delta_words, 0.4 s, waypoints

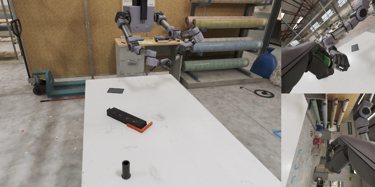R 286 578 1630, 84 51 -18, 33 -24 91, 0, tips 15 40 108, 21 51 109, 5 44 67, -12 41 59, -27 39 54. L 334 452 1655, -36 92 -14, 85 38 36, 28, tips 15 -25 124, 22 -68 125, 5 -68 125, -12 -43 56, -28 -40 51. Base. Camera 831, 1 45 89, 100 -2 0

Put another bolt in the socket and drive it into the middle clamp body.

R right 1 up 10 near 2 open 1t501504498i500497498m500500500r500500501l500500501 L up 1 near 1 close 15t504467488i499521493m499520491r500501500l501501501 B500500500
